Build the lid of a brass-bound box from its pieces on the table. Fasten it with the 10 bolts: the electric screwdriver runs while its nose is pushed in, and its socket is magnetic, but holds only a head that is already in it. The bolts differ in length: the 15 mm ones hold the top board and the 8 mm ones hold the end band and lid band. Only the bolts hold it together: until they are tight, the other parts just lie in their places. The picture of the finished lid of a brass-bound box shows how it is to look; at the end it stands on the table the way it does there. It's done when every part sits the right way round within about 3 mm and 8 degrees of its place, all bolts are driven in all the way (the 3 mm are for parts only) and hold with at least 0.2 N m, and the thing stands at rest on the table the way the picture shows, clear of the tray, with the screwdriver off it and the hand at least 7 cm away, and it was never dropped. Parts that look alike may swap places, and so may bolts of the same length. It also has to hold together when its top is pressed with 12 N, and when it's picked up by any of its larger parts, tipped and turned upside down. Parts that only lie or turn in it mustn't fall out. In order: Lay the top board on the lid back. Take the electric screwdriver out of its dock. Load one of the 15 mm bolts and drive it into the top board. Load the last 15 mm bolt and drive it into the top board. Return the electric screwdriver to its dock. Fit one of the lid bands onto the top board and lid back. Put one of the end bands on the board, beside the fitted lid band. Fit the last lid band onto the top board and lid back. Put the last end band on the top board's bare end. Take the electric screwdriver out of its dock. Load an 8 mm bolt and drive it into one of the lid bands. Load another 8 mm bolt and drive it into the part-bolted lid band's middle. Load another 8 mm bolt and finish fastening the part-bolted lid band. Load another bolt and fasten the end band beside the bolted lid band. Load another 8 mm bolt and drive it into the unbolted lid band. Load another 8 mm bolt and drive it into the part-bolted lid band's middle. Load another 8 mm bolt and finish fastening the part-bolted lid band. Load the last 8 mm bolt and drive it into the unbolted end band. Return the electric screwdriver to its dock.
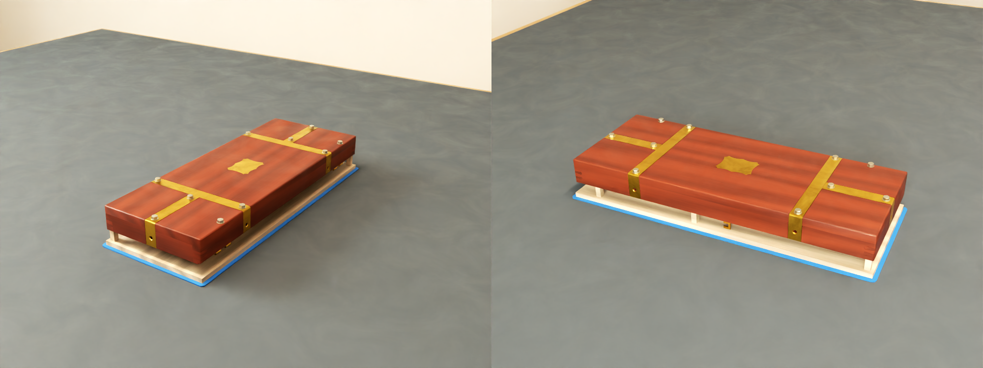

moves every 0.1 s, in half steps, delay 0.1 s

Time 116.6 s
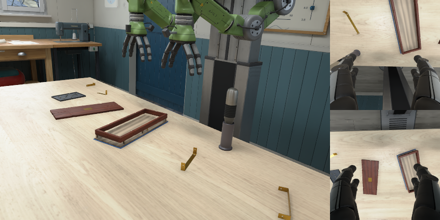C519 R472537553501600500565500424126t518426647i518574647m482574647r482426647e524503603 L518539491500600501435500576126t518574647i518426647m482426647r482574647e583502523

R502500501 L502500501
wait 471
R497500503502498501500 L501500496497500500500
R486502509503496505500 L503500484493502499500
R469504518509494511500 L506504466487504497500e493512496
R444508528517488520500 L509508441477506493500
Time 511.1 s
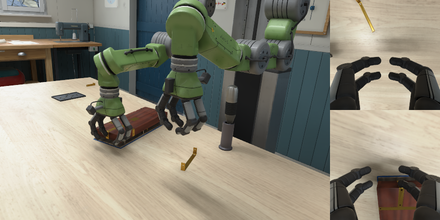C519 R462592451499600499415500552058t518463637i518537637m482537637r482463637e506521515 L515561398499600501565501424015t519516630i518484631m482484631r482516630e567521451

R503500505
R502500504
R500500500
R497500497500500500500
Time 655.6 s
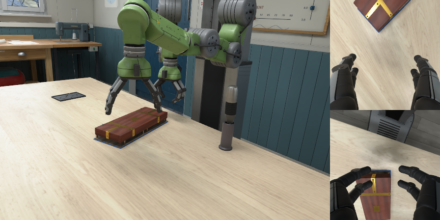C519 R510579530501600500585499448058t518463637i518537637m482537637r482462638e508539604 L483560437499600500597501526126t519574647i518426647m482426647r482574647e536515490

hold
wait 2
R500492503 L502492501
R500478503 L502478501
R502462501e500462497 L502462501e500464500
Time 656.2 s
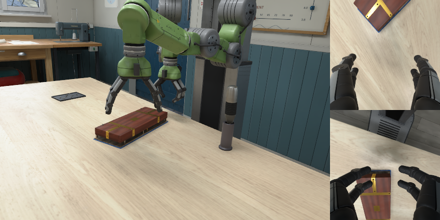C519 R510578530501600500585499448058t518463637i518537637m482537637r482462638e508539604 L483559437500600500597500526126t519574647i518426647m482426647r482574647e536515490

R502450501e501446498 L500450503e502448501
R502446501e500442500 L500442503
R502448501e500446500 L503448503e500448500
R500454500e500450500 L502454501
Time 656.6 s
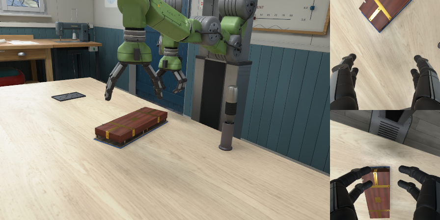C519 R510567530501600500585499448058t518463637i518537637m482537637r482462638e508530604 L483548437499600500597501526126t519574647i518426647m482426647r482574647e536505490

R500468500e500460500 L502468501
R500486503 L500484503
hold
hold
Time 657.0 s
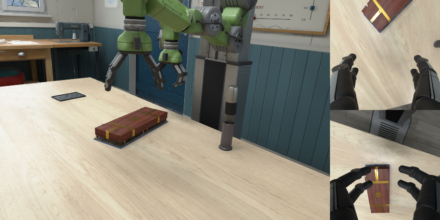C519 R510562530501600501585500448058t518463637i518537637m482537637r482462638e508522604 L483543437499600500597500526126t519574647i518426647m482426647r482574647e536498490

hold
R502498501
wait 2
B499496500
B498487500
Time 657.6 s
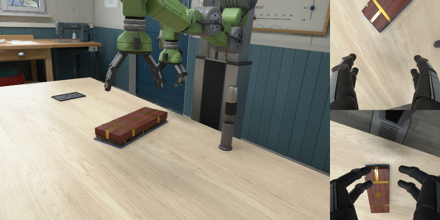C519 R510562530501600500585500448058t518463637i518537637m482537637r482462638e508522604 L483543437499600500597501526126t519574647i518426647m482426647r482574647e536498490

B495475500
B493464501
B491454501
B490446500
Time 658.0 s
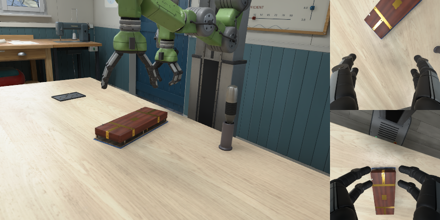C519 R505562540501600501586500448058t518463637i518537637m482537637r482462638e503522613 L478543447499600501597501526126t519574647i518426647m482426647r482574647e531498499

B489441500
B489439501
B489439501
B489443501
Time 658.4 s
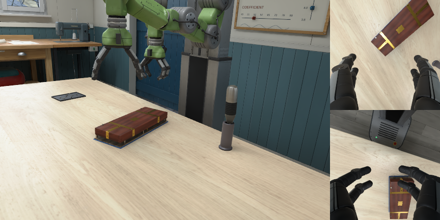C519 R491562564501600500586499448058t518463637i518537637m482537637r482462638e491522635 L464543470499600500596500526126t519574647i518426647m482426647r482574647e519498520

B490449501
B492457500
L505500497 B494467500
B496480500
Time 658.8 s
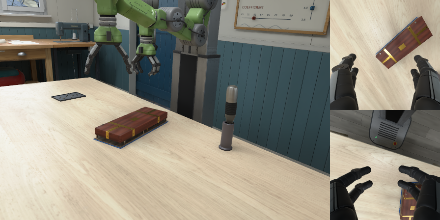C519 R480562583501600500586499448058t518463637i518537637m482537637r482462638e479522654 L454543490500600500596500526126t519574647i518426647m482426647r482574647e508498540

B498492500
hold
hold
hold
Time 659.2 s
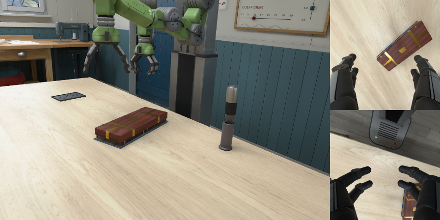C519 R479562585501600500586499448058t518463637i518537637m482537637r482462638e477522659 L453543491499600500596501527126t519574647i518426647m482426647r482574647e505498545

hold
hold
hold
hold
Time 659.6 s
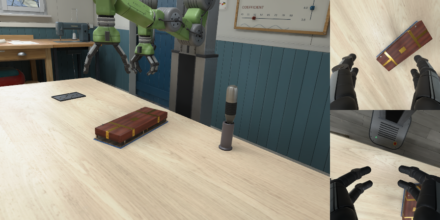C519 R479562585501600500586499448058t518463637i518537637m482537637r482462638e477522659 L453543492499600500596501526126t519574647i518426647m482426647r482574647e505498545

hold
hold
hold
hold
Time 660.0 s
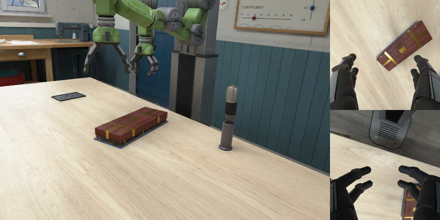C519 R479562585501600500586500448058t518463637i518537637m482537637r482462638e477522659 L453543491499600500596501526126t519574647i518426647m482426647r482574647e505498545

hold
hold
hold
hold
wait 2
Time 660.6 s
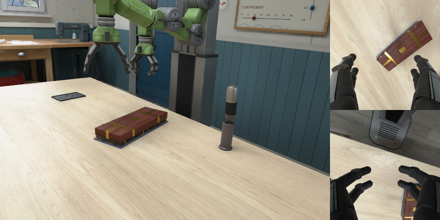C519 R479562585501600500586500448058t518463637i518537637m482537637r482462638e477522659 L453543492499600500596501526126t519574647i518426647m482426647r482574647e505498545

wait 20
L506500502t500495500i500504500m500505500r500495500
L516502500500498500500t500490500i500510500m500510500r500490500
L531504498500496500500t500488500i500511500m500511500r500488500e516516503
L552506495500494500500t500490500i500511500m500511500r500490500
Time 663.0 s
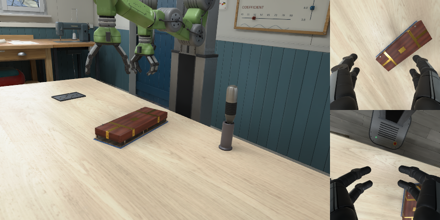C519 R479562585501600500586499448058t518463637i518537637m482537637r482462638e477522659 L454543491499600500596500527122t519569647i518431647m482431647r482568647e506498545

L569512491500492500500t500493500i500504500m500504500r500496500e537528509
L581514489500490500500i500504500m500504500r500497500e540534508
Re500494500 L587516488500488500500t500502500
L590514488501488498500t500501500e542530510
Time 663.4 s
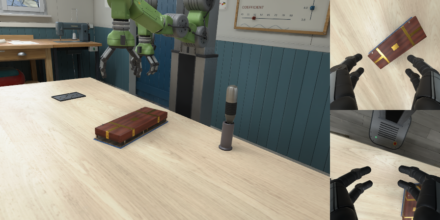C519 R479562585501600500586499448058t518463637i518537637m482537637r482462638e477523659 L470546489499600500594501534101t519558647i518440647m482440647r482559647e517506548

L590514491501488498500t500501500i500502500m500503500r500497500e537536509
Re500498500 L590516491500488497500t500495501i500509501m500509501r500490501
L588514487500488497500t500493501i500512501m500512501r500488501
L587514485500490500500t500499499i500498499m500498499r500502499
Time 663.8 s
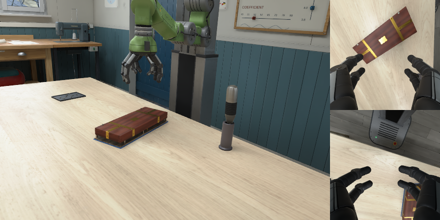C519 R479562585501600500586499448058t518463637i518537637m482537637r482462638e477523659 L487549487499600500591501541099t519559647i518444647m482444647r482556647e523511550

L587516485500490500500i500494499r500507499e530522505
L586514487500488497500t500504499m500492499
L586514487500488497500
L588514487498488499500
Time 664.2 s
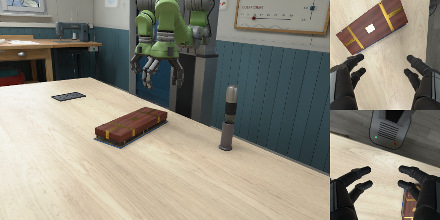C519 R479562585501600500586499448058t518463637i518537637m482537637r482462638e477523659 L506553483499600500588501548098t519557646i518443647m482443647r482557647e530515552

L591516489500488500500
L592516492501488498500
L590512491500490497500
L586516490498490499500
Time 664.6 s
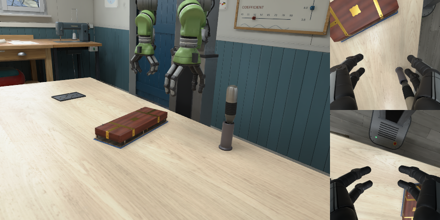C519 R479562585501600500586499448058t518463637i518537637m482537637r482462638e477523659 L526557480499600500583501556100t519558647i518443647m482442647r482558647e537518552

L583518490498488499500
L577514490498490499500
L566510494498492499500
L545506497498494499500
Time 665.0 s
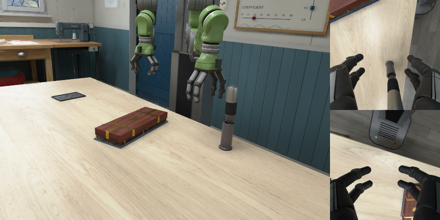C519 R479562585501600500586499448058t518463637i518537637m482537637r482462638e477523659 L544560477499600500578501562100t519558647i518443647m482442647r482558647e542521551

L527504499500496497500
hold
hold
L499498502500500500500
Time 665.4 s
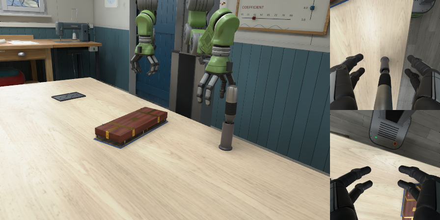C519 R479562585501600500586500448058t518463637i518537637m482537637r482462638e477523659 L551562476500600500576501565100t519558647i518443647m482442647r482558647e544522550

hold
hold
hold
hold
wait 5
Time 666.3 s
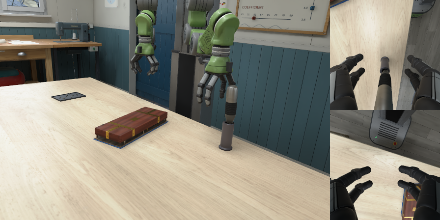C519 R479562585501600500586500448058t518463637i518537637m482537637r482462638e477523659 L550562476500600500576501565100t519558647i518443647m482442647r482558647e544521549

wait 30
L504498498e501492498
L512498489
L522500477500500497500e506488478
L532504467500500494500
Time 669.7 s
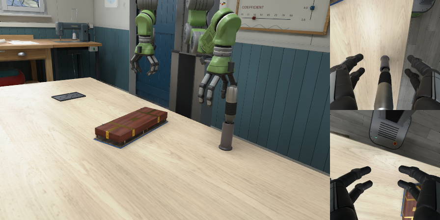C519 R479562585501600500586500448058t518463637i518537637m482537637r482462638e477522659 L552562474500600500576500565100t519558647i518443647m482442647r482558647e544520548

L537504460500500494500
L538504459500500494500t500498500r500499500
L530508468500500494500t500491500i500506500m500506500r500494500
L520516483t500486500i500511500m500512500r500488500
